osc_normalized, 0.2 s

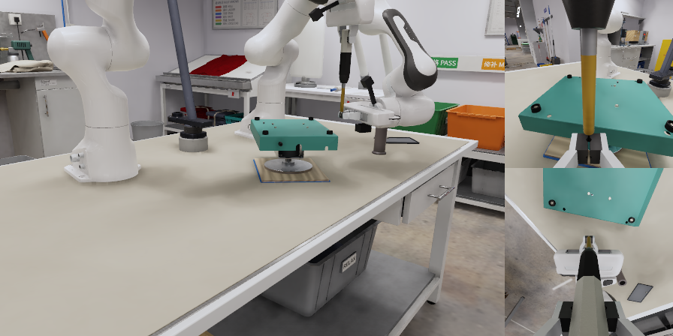R 499 121 372, 4 6 -100, -83 56 0, 28. L 504 128 162, -56 -83 -2, -83 56 0, 2. Camera 1067 -962 345, -61 74 -28, 77 64 2

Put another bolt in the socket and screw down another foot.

[0.000, 0.000, 0.000, 0.000, 0.000, 0.000, 1.00, -0.001, 0.001, -0.008, 0.000, 0.000, 0.000, 0.68]
